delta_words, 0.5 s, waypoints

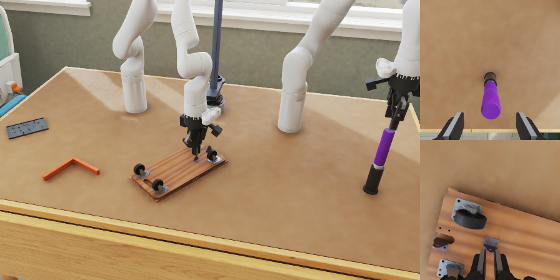R -43 797 1087, 0 100 0, -51 0 -86, 10. L 526 589 953, 0 100 0, 22 0 98, 65. Camera 868, 0 57 82, 100 0 0

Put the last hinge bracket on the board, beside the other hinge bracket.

R right 1 down 4 near 1 cw 17 open 24
